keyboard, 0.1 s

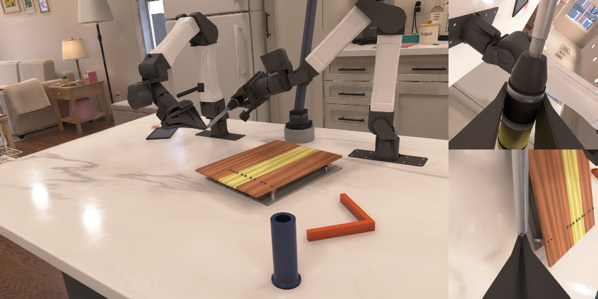R -92 300 1111, 60 66 -45, 40 -74 -54, 2. L 15 252 1208, -59 26 76, -45 -89 -4, 31. Camera 411, -3 32 95, 100 10 0

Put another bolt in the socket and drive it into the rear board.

R> d1 r1 x2 L> w1 x5
